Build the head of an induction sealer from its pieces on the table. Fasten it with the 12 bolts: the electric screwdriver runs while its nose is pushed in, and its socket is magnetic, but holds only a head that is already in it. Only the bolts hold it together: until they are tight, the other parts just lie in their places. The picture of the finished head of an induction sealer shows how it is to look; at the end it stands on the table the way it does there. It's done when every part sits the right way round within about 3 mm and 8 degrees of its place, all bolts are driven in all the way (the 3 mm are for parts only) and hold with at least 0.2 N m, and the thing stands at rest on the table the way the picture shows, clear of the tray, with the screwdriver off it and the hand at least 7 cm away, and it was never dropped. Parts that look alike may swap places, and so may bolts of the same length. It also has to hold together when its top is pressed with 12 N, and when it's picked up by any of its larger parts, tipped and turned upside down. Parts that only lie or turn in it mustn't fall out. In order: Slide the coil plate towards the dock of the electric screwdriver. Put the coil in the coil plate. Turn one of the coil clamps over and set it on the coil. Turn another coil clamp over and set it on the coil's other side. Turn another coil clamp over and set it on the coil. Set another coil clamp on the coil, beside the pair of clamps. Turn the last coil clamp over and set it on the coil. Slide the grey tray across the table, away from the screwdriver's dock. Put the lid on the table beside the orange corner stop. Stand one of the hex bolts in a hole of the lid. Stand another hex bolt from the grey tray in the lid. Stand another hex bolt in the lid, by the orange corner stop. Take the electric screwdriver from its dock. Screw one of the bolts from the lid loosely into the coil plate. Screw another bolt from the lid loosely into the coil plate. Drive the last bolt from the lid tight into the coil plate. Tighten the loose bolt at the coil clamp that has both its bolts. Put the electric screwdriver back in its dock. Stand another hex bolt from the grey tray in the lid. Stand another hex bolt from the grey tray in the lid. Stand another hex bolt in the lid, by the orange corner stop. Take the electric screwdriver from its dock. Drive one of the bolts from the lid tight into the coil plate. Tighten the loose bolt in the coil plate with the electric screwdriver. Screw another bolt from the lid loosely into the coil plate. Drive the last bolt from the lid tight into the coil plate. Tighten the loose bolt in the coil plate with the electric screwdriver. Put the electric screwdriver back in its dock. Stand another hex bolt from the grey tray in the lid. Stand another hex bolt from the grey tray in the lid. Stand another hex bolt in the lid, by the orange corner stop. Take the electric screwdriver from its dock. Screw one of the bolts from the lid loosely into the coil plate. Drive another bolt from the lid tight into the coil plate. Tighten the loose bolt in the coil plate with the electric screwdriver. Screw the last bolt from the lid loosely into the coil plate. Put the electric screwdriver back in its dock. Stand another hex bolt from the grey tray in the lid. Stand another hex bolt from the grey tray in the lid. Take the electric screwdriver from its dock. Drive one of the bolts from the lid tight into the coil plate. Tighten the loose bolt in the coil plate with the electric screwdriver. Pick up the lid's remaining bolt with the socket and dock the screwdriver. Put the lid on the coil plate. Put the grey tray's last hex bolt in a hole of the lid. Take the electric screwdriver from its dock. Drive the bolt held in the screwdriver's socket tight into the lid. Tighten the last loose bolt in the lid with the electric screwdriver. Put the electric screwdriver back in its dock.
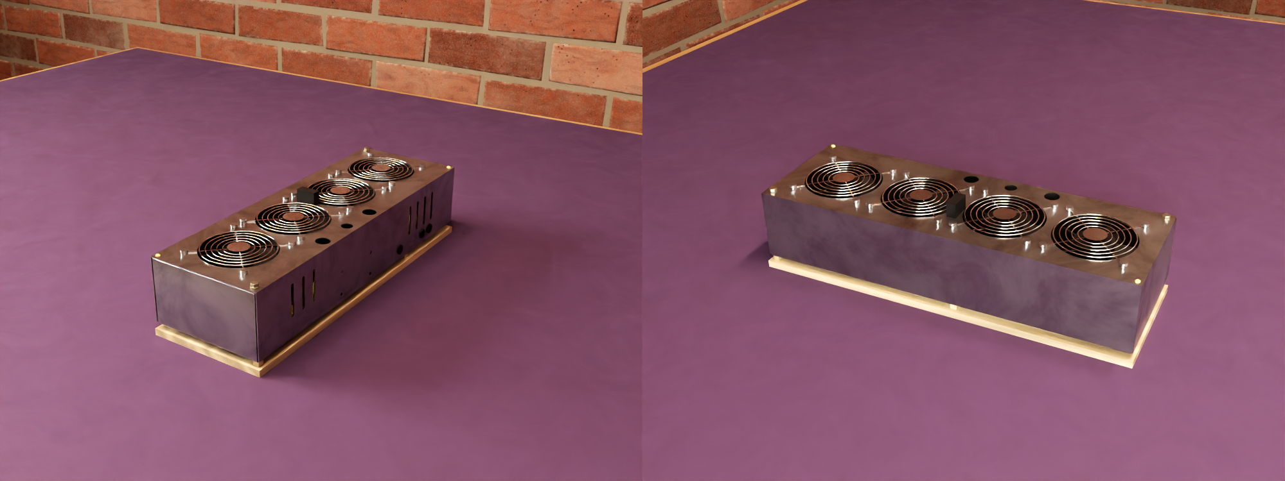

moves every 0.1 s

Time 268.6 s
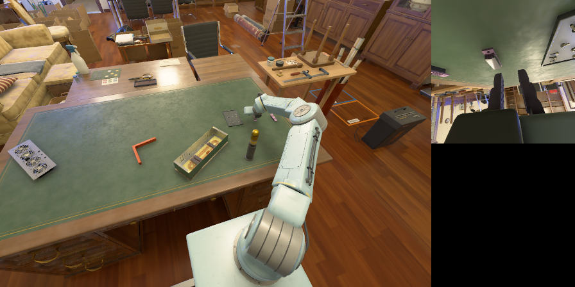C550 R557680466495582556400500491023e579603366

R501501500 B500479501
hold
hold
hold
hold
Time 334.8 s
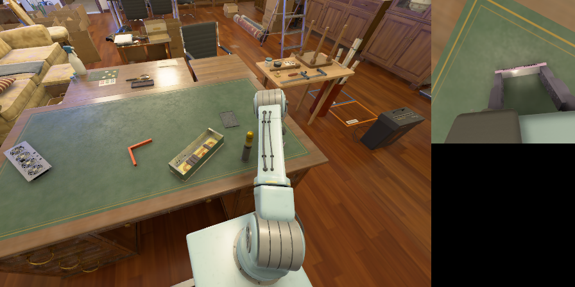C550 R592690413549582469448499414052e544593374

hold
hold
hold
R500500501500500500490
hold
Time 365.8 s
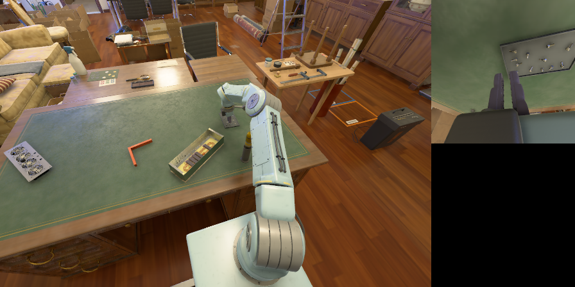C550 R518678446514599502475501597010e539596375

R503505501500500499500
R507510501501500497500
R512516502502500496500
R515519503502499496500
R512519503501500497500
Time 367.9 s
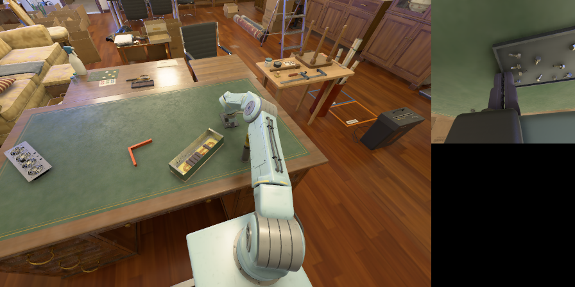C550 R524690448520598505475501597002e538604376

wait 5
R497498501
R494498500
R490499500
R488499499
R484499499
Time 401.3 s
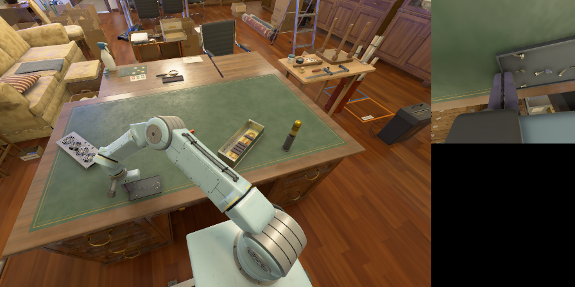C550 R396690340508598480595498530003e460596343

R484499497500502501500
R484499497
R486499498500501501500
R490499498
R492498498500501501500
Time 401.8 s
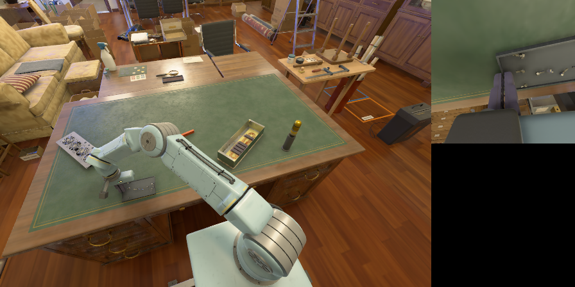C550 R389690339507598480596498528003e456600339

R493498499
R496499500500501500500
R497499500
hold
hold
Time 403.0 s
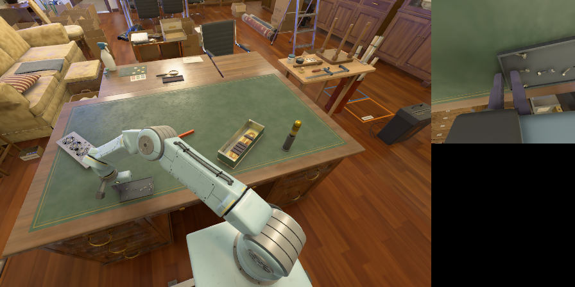C550 R387690339507598480596499527011e454601338

hold
hold
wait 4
R500499500
R500497500
R500494500
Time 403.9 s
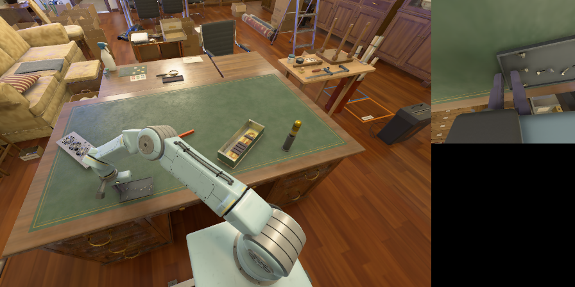C550 R387689339507598480596499527012e454601338

R501491500
R501490500
R500492500
R500495500
hold
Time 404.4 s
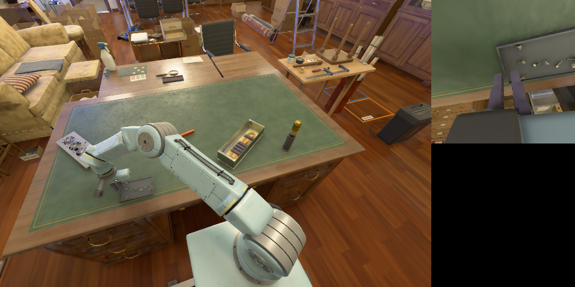C550 R387685339507598480596499527012e455598338

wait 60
R500500501500500500503
R503499505500497500500
R507498512500492500500
R515497523499484500500
R523496534499477500500
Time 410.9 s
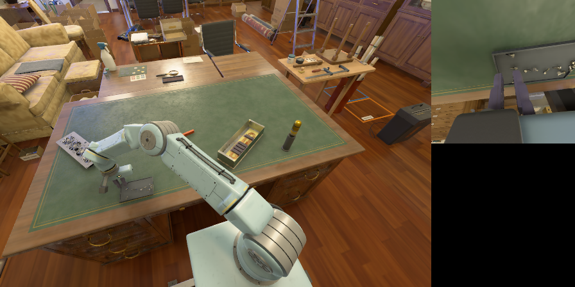C550 R390684344509598480592499539015e457598340

R528495541500472500500
R529494545500469500500
R528494546500468500500e516502516
R528495548500468499500
R529496547500468499500
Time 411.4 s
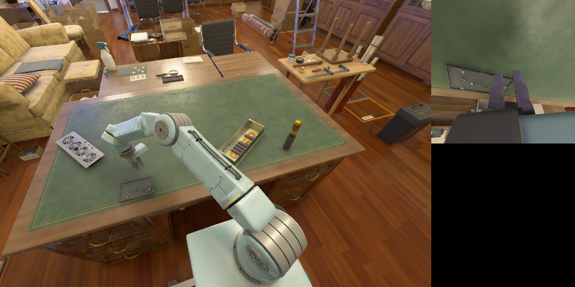C550 R405681368519597487557500582015e465597349

R529497547500468499500
R529496548500468500500
R527495548500468500500
R526495548500468499500
R525498548500467499500
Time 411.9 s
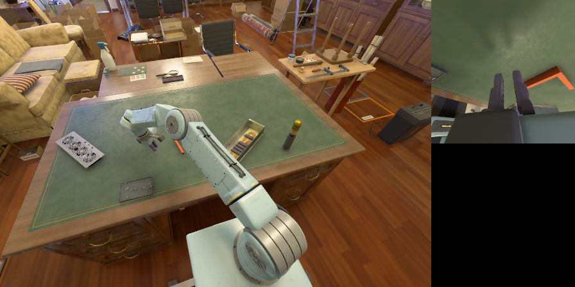C550 R420678395524597499500501600015e473598355

R526499547500468500500
R527497546501468500500
R527497546501468499500
R526497546501468499500
R525497545500469500500
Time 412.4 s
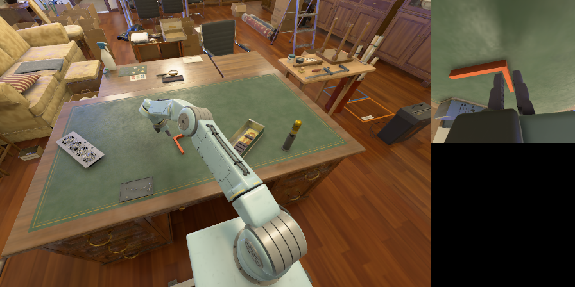C550 R434677420521597513443501582015e482601362

R525496544500471500500
R520498536500477500500
R514499524501484500500
R507500513501491500500
hold
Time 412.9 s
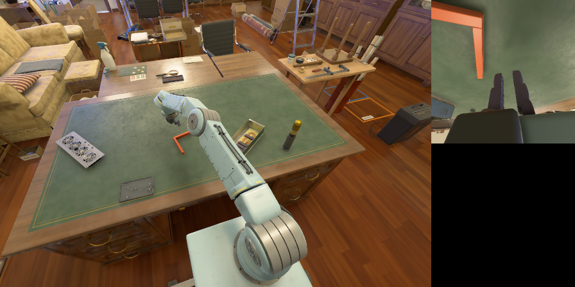C550 R443676437514597519417501556015e487607366

R500500500
R500499500500500500500
hold
hold
B500501500
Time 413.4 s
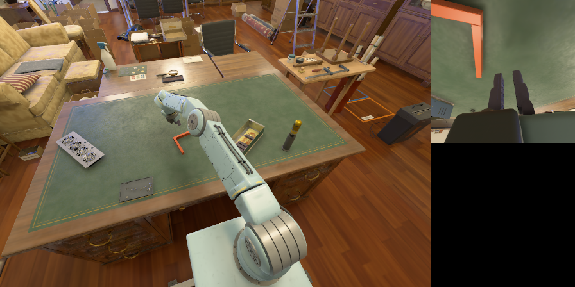C550 R443676437514597519417501555015e487607366

B500505500
B500513500
B500521500
B500528500
B500534500
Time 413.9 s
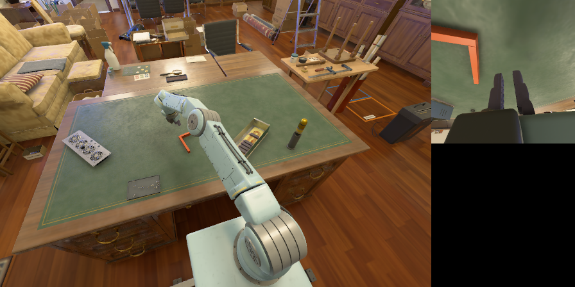C550 R443676437514597519417501555015e489607366

B500541500
B500547500
B501552500
B501557500
B500561501
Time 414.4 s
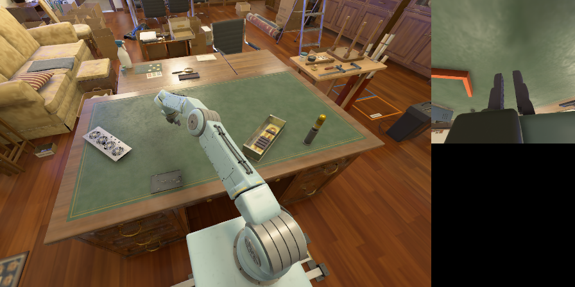C550 R443676437514597519417501555015e490607367

R500500499 B500564501
B501567500
B501569500
B500569500
B500569500
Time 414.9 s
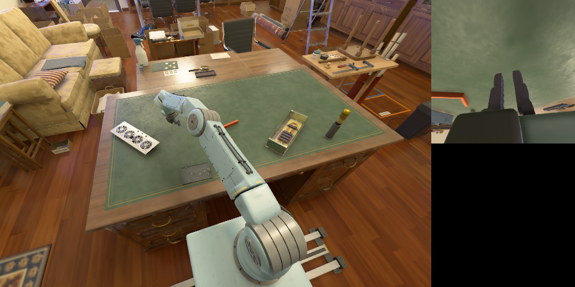C550 R443676437514597519417501555015e491607367

B501568500
B501566500
B500564500
B500562500
B501558501
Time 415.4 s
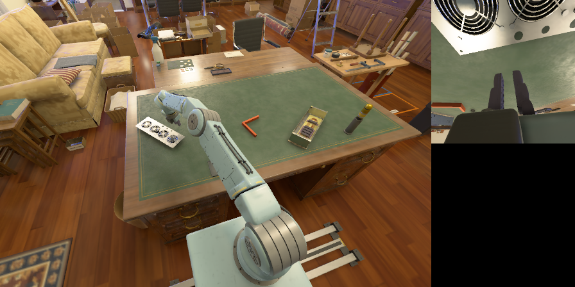C550 R444676437514597519417501555015e487607366

B501553501
B500548500
B500542500
B501535500
B501528500
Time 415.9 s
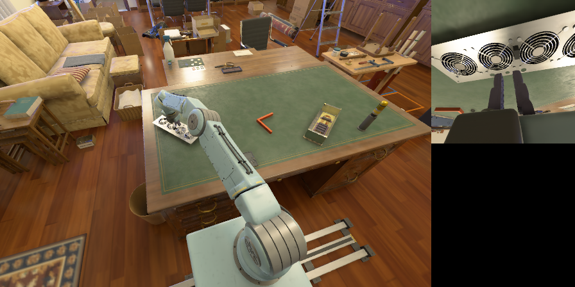C550 R444676437514597519417501555015e489607366

B500521500
B500514500
B500507500
hold
hold
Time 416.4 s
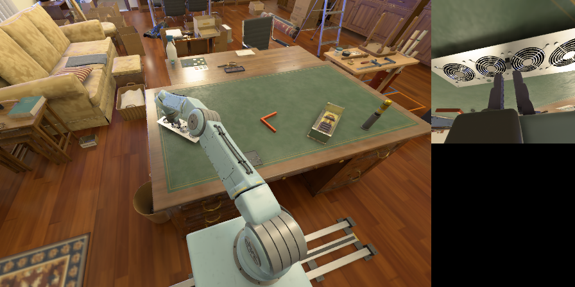C550 R443676437514597519417501555015e487607366

hold
hold
hold
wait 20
R500501500
R499505502
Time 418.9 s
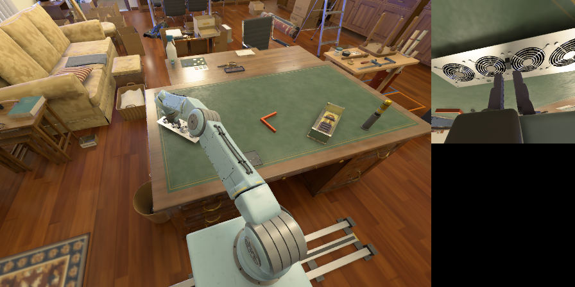C550 R443677437514597519417501555015e487607366

R499510503501500500500
R500515503
R502514504
R501511503
R500507501500500500494
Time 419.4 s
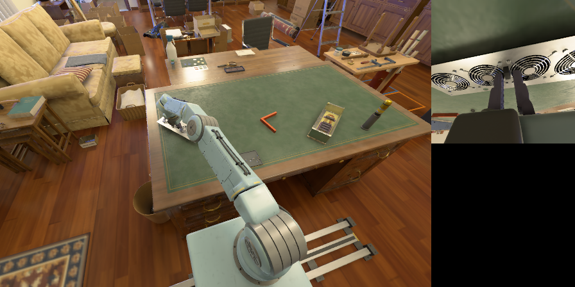C550 R444683438514597520417501555015e486614365

R498503501
R498501501
hold
hold
R499500500500500500492
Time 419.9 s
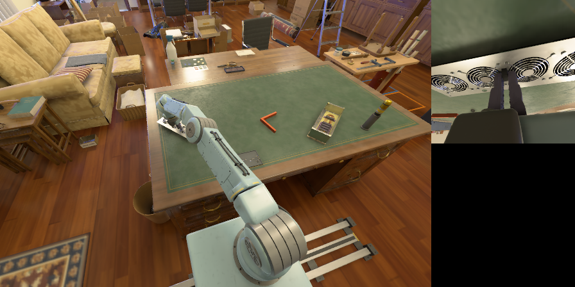C550 R443683439514597520417501555008e484616365

hold
hold
hold
hold
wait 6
R500497500
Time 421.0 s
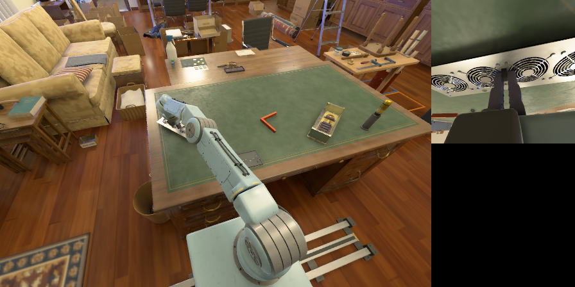C550 R443683439514597520417501555007e484616365

R501492500
R509482500501502500500
R518475500501505500500
R532476499500508500500
R543483498500511500500
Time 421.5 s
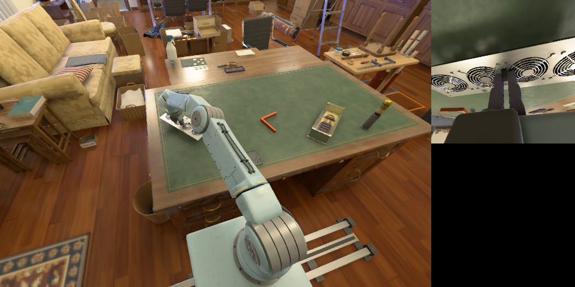C550 R451675438516597520421501561007e493602368

R551488499500513500500
R553492498500514500500e541473507
R554496496500514500500
R554498495500514500500
R554497496499514500500
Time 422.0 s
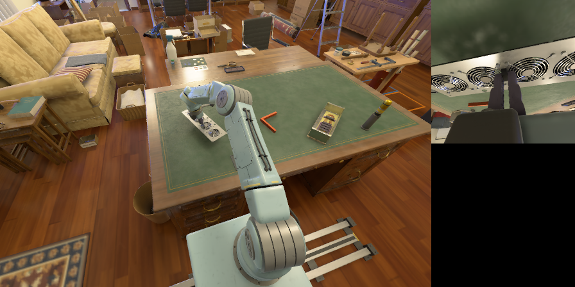C550 R477672437520597516437500578007e514587371

R554497496499514500500
R555498498500514500500
R556498499500515500500
R556498499500515500500
R555498498500514499500e533494498
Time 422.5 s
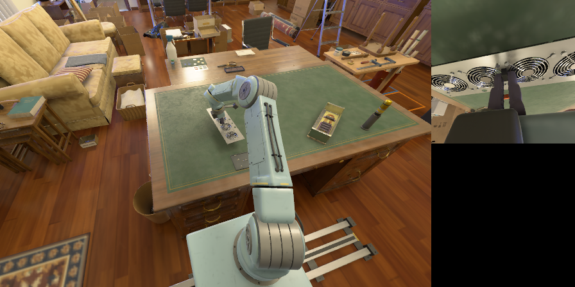C550 R510671436523597509463500593007e532580370

R555500497500514499500
R553501498500514500500
R553501498500514500500
R554501498500514500500
R556501499500514500500
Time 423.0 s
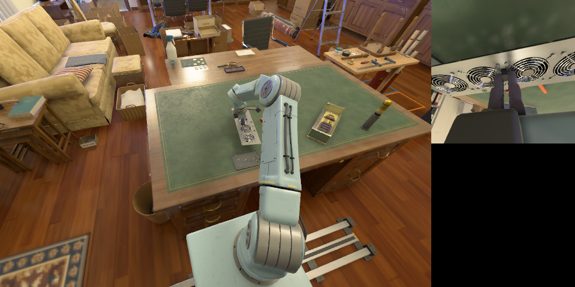C550 R539672435525597502490501599007e549579368

R555500499500514500500
R554499499500514499500
R554498499500515499500e527508496
R553498499500514500500
R555499497500514500500
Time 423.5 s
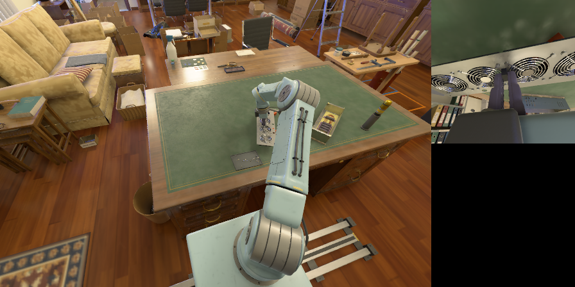C550 R569673435524597495517501599007e563583366

R552498496500514500500
R550499496500514500500
R549503497500514499500
R547508497500513499500
R539516498500510500500
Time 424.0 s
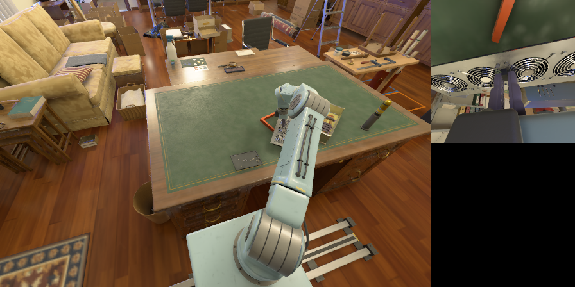C550 R597674433522597488542501591007e574592365

R530520499501507500500
R518519500500504499500
R508514499
R501509499
R500504500
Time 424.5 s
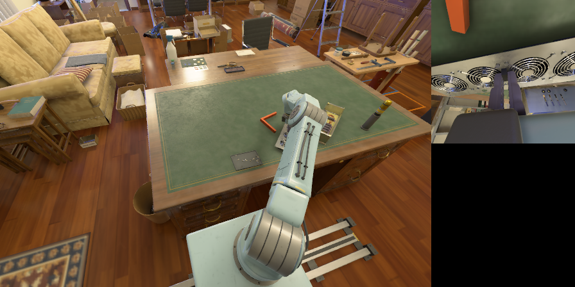C550 R605684433522597487549501587007e577602366

R499501500
hold
hold
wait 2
R499502500500500500514
R499502500500500501507
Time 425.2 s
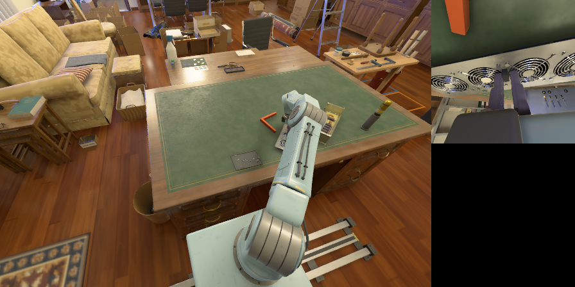C550 R605684433521597487548501587018e577602366

R500501500
hold
hold
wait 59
R500499499
R499496499
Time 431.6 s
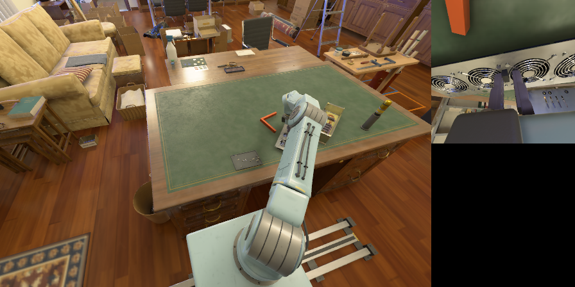C550 R605684433521597487548501587014e577602366

R499493498
R498490497500500499500
R495489496
R484491491499497498500
R473495486498495497500e495471494
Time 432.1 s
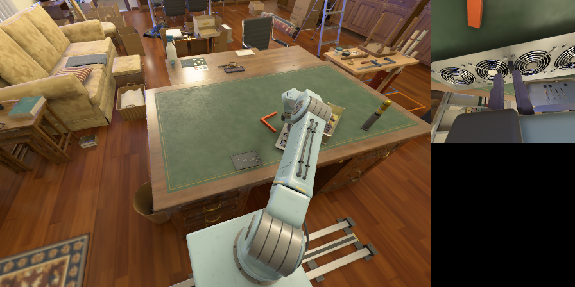C550 R602680430523596487547501588014e576594365

R463498481498494496500
R457501477498492496500
R452501476498491495500
R452500476498492495500
R451500476498492495500
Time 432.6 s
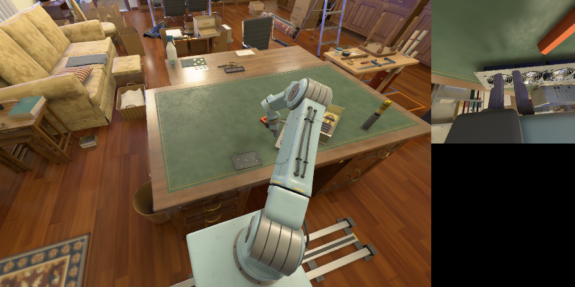C550 R581679419532594488535500594014e566577363

R452500476498492495500
R453501476498492495500e469485501
R454502475498491495500
R455501475498491494500
R454500475498492494500
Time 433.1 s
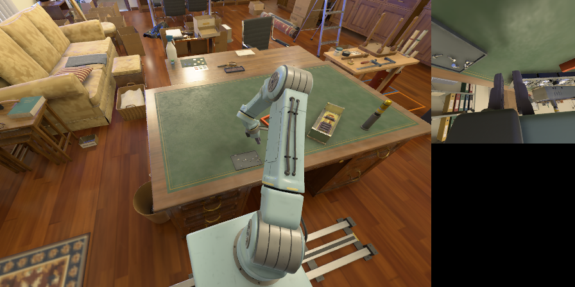C550 R554679404544589492518500598014e547568363

R454500475499492495500
R454500476499492495500e464494499
R452500477499492494500
R452500478499491494500
R453500478500491495500
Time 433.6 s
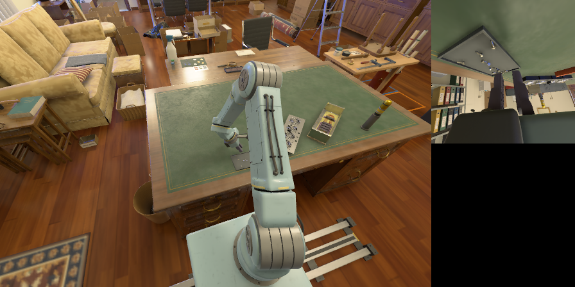C550 R528679391554584499502500600014e526565362

R453501477500492495500e460502495
R453501476500492494500
R452501476500492494500
R453501476500492494500
R452502476501491494500e458508490
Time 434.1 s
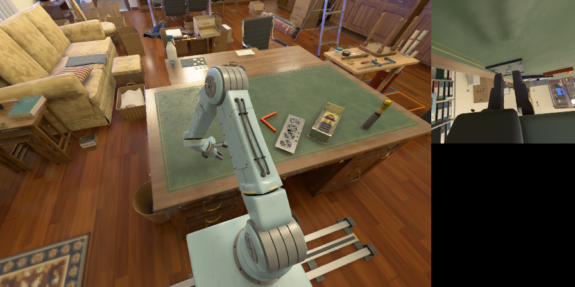C550 R503679378563578508486500599014e502566358

R451501477501491495500
R450501477501492495500
R452502476501492494500
R454502476501492495500
R455501477501492495500
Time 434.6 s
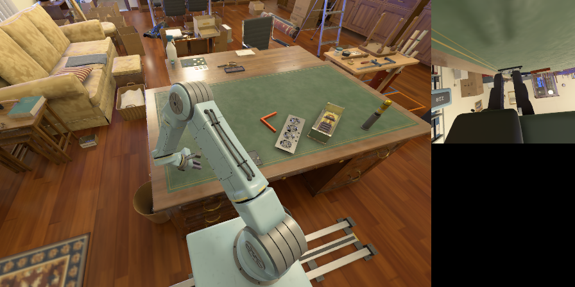C550 R477680365568571521471500596014e479572349

R458500480501492495500e467511480
R468499485501494496500
R480498490501497498500
R490499495
R497500498500499500500
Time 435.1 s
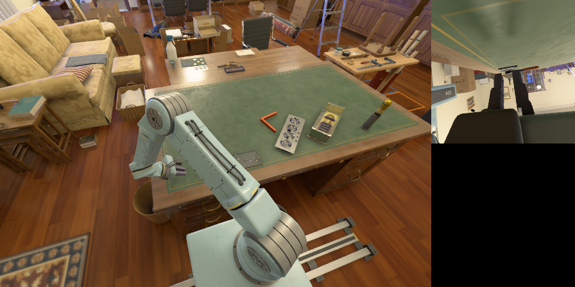C550 R462679358569566528462500593014e467575341

hold
hold
hold
B500497500
B500488500
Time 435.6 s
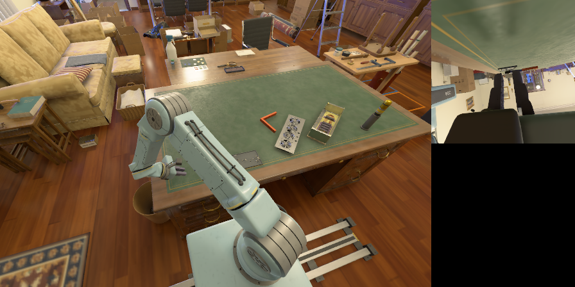C550 R462679358569566529462500592014e468575341

B500476500
B499465500
B499455499
B500448499
B500442499
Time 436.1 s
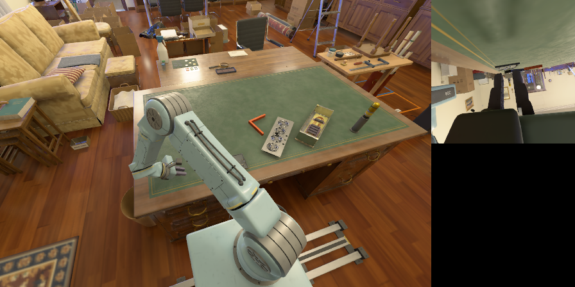C550 R462679358569566529462500592014e464575339

B499438500
B499436500
B500439499
B500443499
B500448500
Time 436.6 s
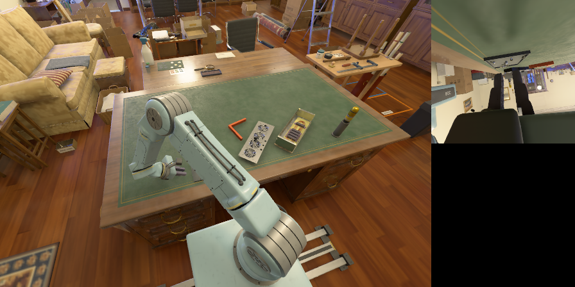C550 R462679358569566529462500592014e464575340

B500455500
B499464500
B499475500
B500488500
hold
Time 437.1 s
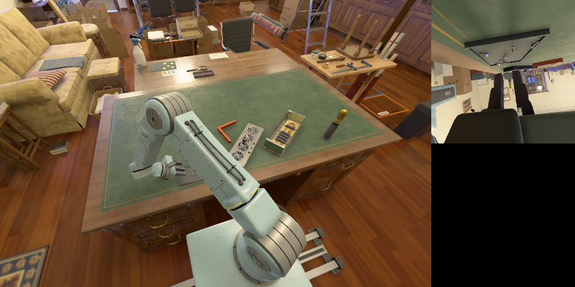C550 R461679358569566529462500592014e467575340

hold
hold
hold
hold
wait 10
R500503500
